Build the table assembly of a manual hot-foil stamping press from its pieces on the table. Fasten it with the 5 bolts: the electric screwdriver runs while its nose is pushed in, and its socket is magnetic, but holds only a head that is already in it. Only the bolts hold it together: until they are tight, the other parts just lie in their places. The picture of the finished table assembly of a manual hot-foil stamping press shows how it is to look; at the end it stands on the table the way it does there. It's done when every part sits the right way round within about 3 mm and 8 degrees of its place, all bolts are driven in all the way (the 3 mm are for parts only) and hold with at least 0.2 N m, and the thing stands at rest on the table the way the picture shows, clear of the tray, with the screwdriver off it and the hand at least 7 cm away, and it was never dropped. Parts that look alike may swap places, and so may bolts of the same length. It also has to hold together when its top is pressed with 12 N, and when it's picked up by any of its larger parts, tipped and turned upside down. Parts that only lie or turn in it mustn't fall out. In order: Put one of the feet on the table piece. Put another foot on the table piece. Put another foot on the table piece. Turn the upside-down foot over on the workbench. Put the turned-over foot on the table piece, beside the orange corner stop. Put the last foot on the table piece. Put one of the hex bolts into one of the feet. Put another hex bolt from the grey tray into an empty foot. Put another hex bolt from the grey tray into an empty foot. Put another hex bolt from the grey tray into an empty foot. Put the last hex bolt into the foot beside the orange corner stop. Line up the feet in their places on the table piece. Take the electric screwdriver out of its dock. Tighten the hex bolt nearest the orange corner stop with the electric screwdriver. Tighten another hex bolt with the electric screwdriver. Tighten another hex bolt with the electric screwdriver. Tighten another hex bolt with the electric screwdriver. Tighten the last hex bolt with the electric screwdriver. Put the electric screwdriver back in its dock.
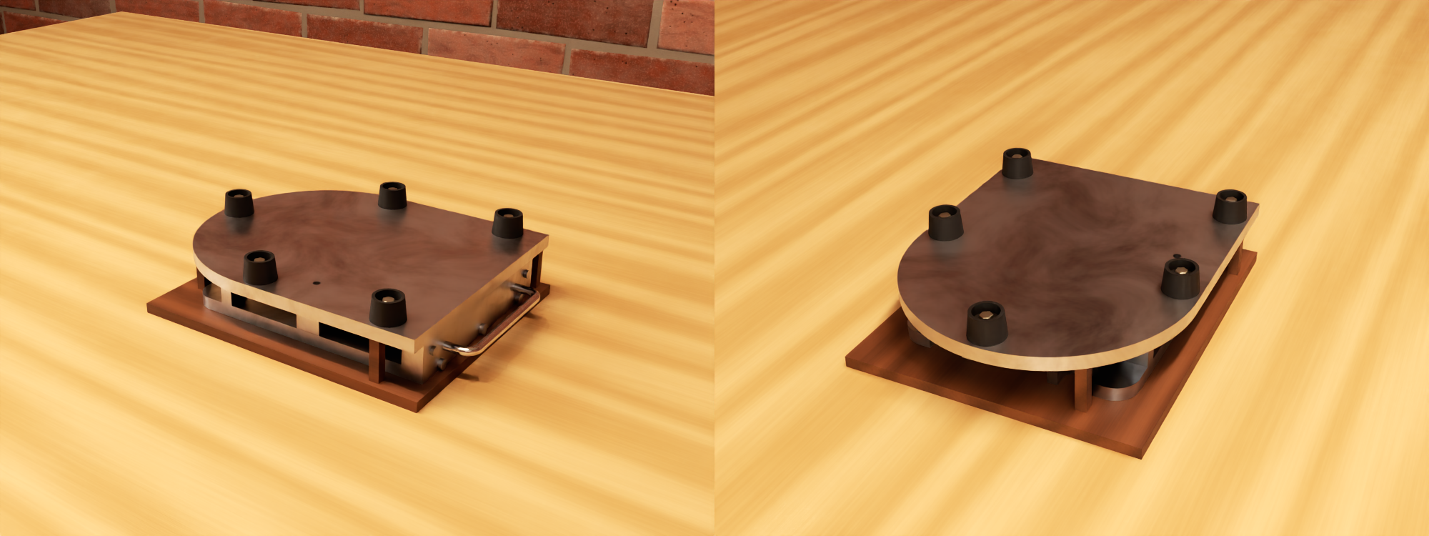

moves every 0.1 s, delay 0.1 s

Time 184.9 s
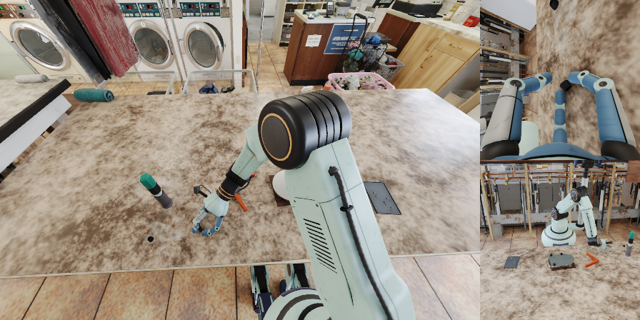C551 R463654296442557442542582539027t500479647i519511647m481511647e523541300

Rt500505500i495497500
Rt500505500i495497500m505497500
Rt500505500i495497500m505497500
Rt500505500i499500499m501500499
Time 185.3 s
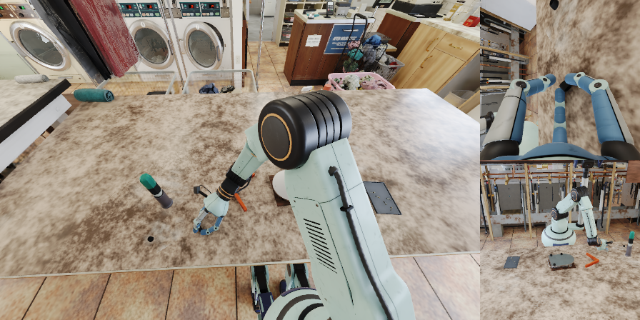C551 R463654296442557442542582539017t500485647i515508647m485508647e523541300

Rt500505500m500501499
Rt500505500m500501499
Rt500505500
Rt500505500
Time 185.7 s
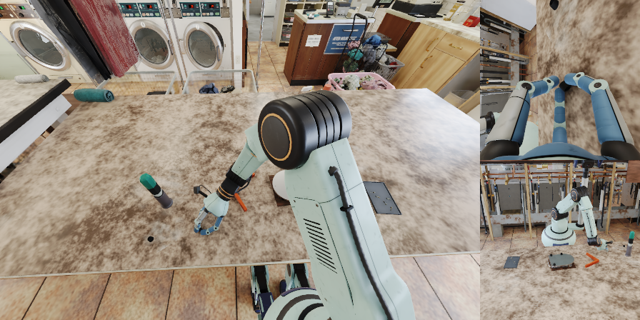C551 R463654296442557442542582539013t500491647i515508647m484508647e523541300

Rt500501499i497499499m503499499
Rt500503497i493496497m508496497
Rt500504496i491495495m510495495
Ri492496496m508496496
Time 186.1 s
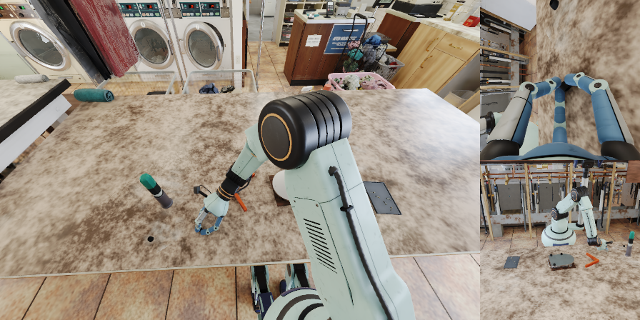C551 R463654296442557442542582539009t500494645i514508646m486508646e523541300

Rt500503498
Rt500503499
hold
hold
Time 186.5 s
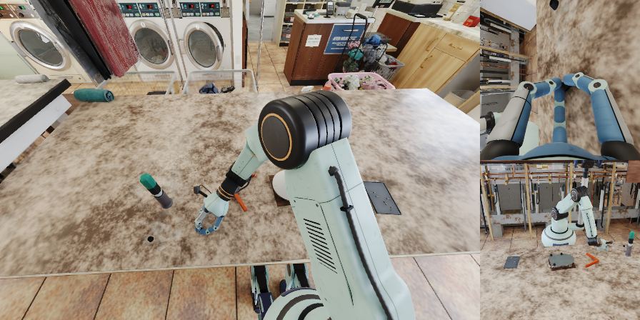C551 R463654296442557442542582539008t500494645i514507646m486507646e523541300

hold
R500498500
R499496499501500499500
R498494498506500494500
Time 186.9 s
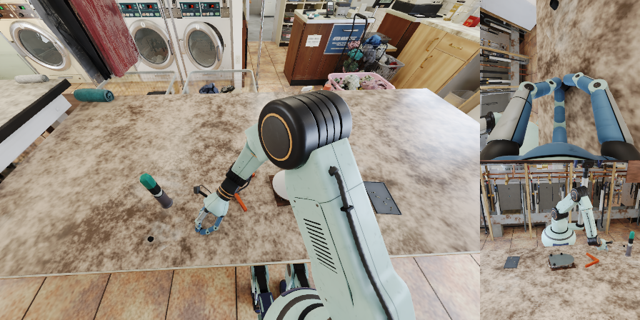C551 R463653296442557442542582539008t500494645i514507646m486507646e524540299

R498494498510500489500
R498496498512500488500
R498499498512500488500
R498499498512500487500
